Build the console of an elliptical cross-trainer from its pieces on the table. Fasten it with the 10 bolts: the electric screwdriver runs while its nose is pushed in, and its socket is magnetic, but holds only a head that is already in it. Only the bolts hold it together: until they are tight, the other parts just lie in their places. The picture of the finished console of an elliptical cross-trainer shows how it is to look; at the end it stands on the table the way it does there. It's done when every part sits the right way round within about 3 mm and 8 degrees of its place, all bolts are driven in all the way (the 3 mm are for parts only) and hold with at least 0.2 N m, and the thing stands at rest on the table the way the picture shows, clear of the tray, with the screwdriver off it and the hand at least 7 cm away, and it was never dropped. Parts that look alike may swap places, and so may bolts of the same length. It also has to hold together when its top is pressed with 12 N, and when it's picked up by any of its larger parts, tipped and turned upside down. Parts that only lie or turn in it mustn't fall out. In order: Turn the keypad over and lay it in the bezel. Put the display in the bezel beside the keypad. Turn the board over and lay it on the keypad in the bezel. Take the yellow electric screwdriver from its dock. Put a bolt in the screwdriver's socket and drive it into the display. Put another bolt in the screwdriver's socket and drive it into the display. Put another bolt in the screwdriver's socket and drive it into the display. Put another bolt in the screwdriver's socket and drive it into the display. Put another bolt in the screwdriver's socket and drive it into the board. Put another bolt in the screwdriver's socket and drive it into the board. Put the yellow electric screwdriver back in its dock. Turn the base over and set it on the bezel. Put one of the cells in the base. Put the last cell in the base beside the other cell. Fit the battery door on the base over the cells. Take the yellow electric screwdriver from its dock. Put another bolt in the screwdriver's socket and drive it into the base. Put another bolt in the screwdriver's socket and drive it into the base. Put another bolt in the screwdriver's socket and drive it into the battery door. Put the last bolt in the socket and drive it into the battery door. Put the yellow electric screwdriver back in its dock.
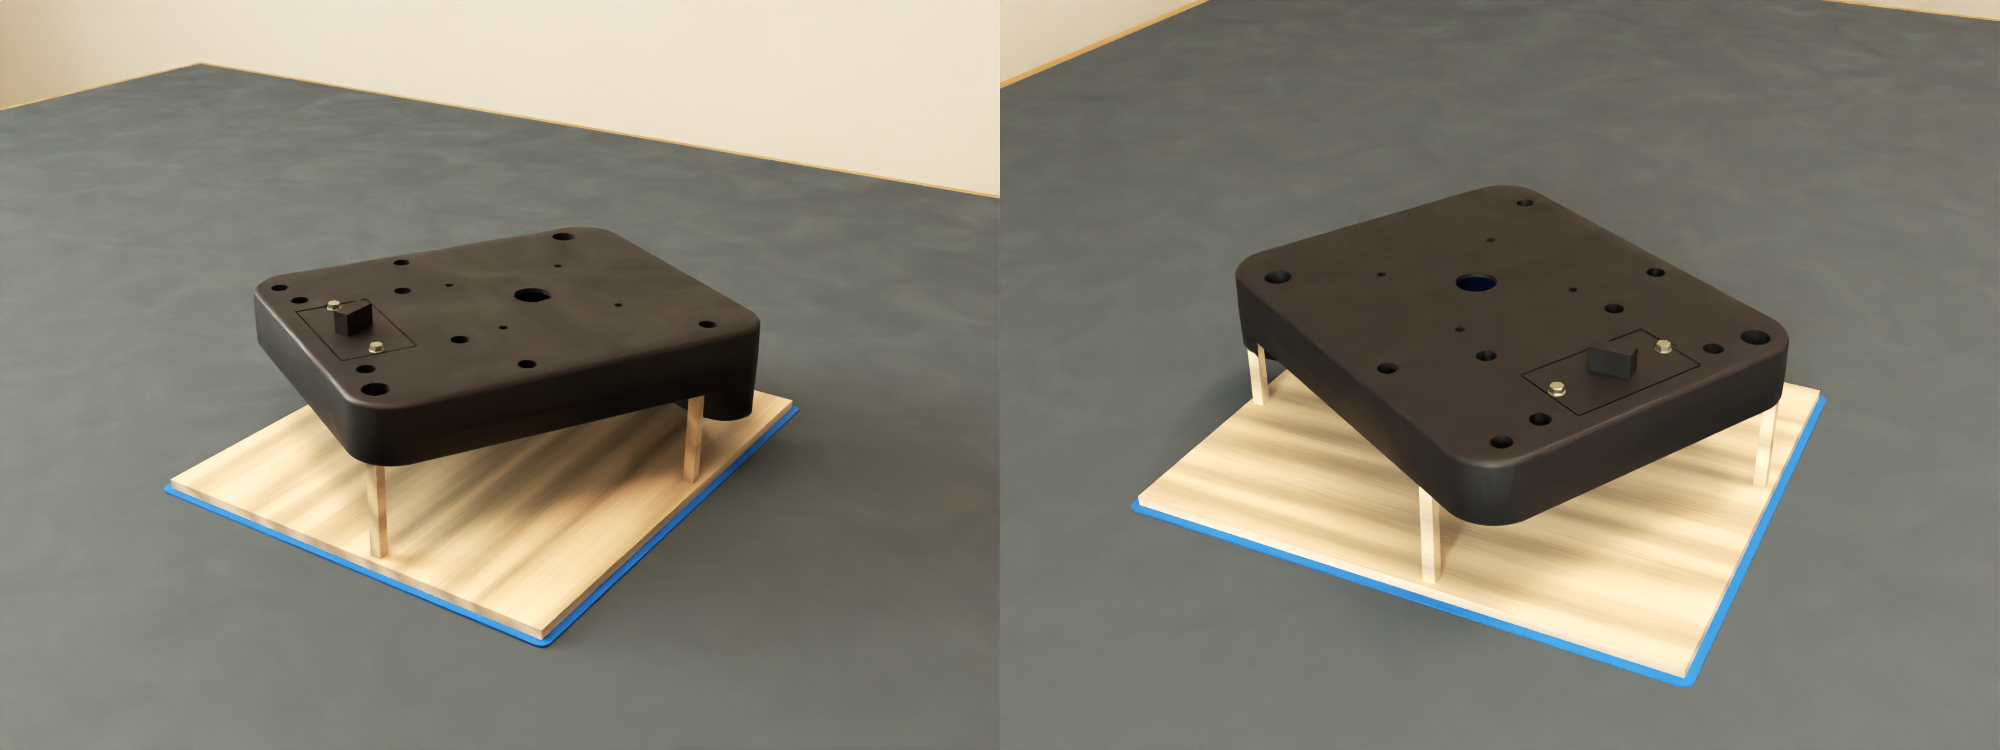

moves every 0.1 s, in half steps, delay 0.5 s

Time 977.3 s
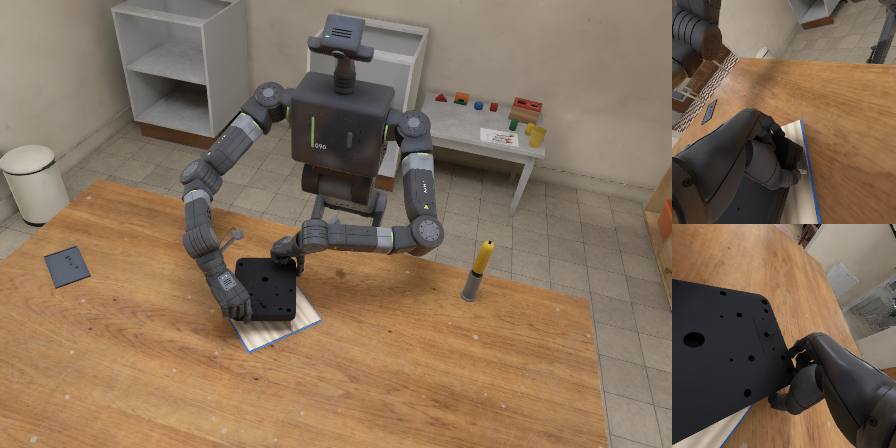C540 R449763470500600500574500433036t514512624i514582625m506544567r490540560l479540554e412721558 L481763515500600499574499433037t515489625i514417626m506456575r490460566l479461560e571724511

R498498499t501500500m500500505r500500504 L503496503
R497496497m500500503r500501503l500500502 L504498507i500500501
R496496495m500500502r500500502l500500502 L504498507
Rr500500502 L504498507t499499500
R500498500 Lt500499500
Rl500501501 Lt501499500
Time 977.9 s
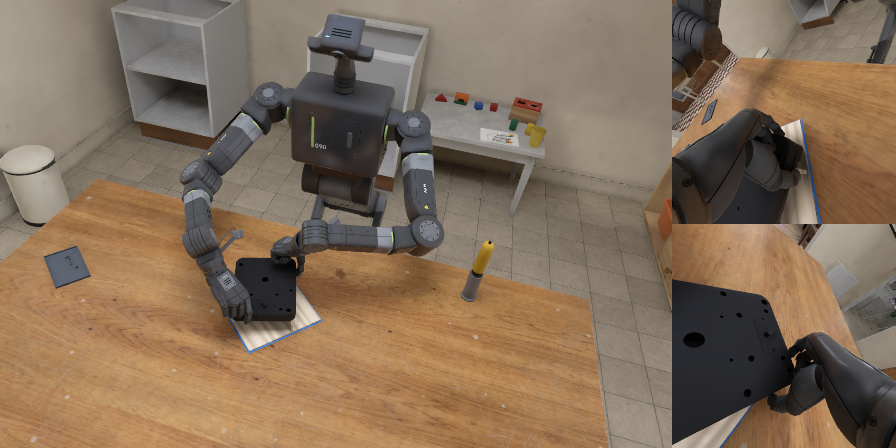C540 R449763470500600500574500433039t514510624i515584625m506543571r490540563l479539556e412721558 L481763515500600499574499433038t514490624i515417625m506456575r490460566l479461560e571724511

Lt502500500
Lt502501500
R501498502
hold
